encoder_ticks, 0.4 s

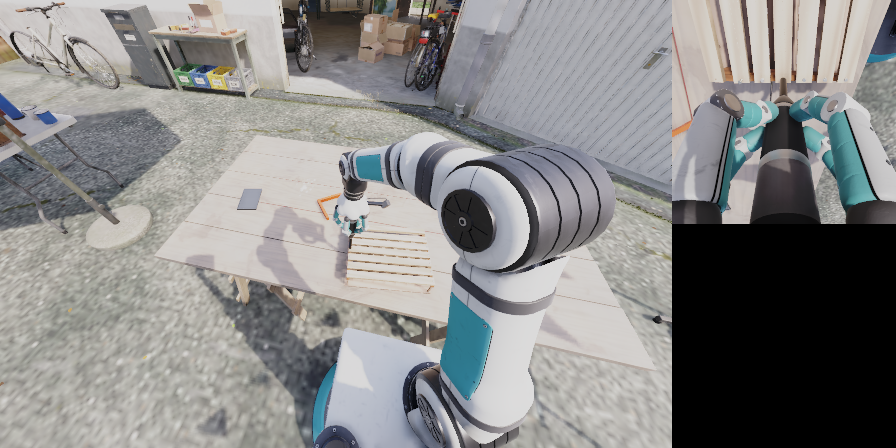R joints -31 19 107 0 55 -102, 489 258 973, -1 -1 -100, -68 73 -1, 29, tips 0 -22 145, 21 -7 145, 13 18 145, -14 18 144, -21 -7 145. Torso joints 637. Base. Head 13 51. Camera 15 205 1577, 61 14 -78, 22 -97 0
1694,2259,3260,2045,2678,890,29,0,-22,145,21,-7,145,13,18,145,-14,18,144,-21,-7,145,637,0,0,2048,2194,2630

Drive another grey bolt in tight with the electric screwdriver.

1694,2262,3263,2045,2671,890,13,-1,5,127,-13,7,117,-8,-12,118,10,-14,113,17,4,113,637,0,0,2048,2194,2630
